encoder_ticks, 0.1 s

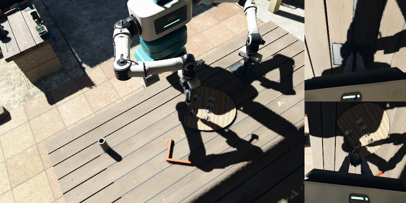R joints 96 30 -96 98 -85 87 -22, 458 -111 179, 0 0 -100, 100 -1 0, 31. L joints 54 67 -73 101 -106 75 136, 420 361 15, 1 -3 -100, 98 21 0, 9. Torso joints 361. Base. Camera 1113 -584 1287, -54 21 -81, 51 85 -12
3143,2392,958,3164,1081,3033,1797,31,2661,2806,1219,3199,846,2906,3595,9,361,0,0,2048

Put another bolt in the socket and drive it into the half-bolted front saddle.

3142,2391,958,3163,1082,3032,1796,22,2661,2805,1219,3198,846,2905,3593,0,361,0,0,2048
